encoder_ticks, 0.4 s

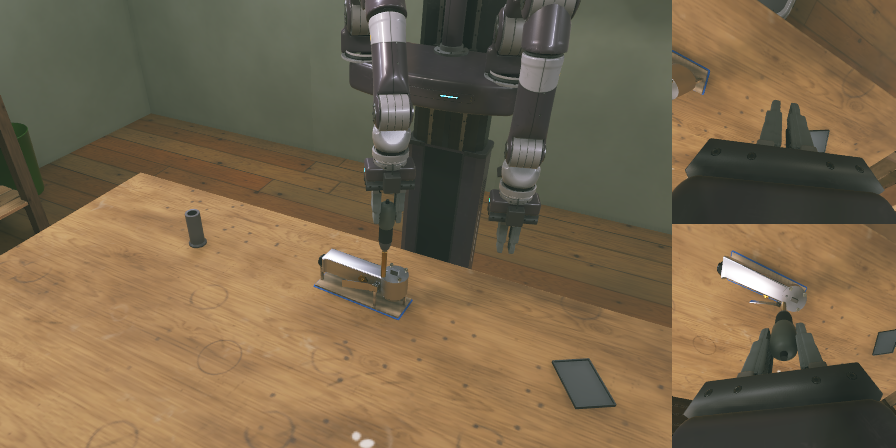R joints -32 45 34 58 -1 43 0, 474 64 252, 0 -1 -100, -53 85 -1, 34. L joints 19 35 44 96 -2 4 2, 352 290 173, 0 0 -100, -32 95 0, 13. Torso joints 877. Base. Camera 1332 421 861, -72 -40 -56, -48 88 -1
1689,2558,2436,2709,2041,2538,2050,34,2262,2450,2553,3144,2022,2092,2076,13,877,0,0,2048

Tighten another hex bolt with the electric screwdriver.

1689,2553,2438,2713,2041,2535,2050,0,2262,2450,2552,3144,2023,2093,2075,13,877,0,0,2048
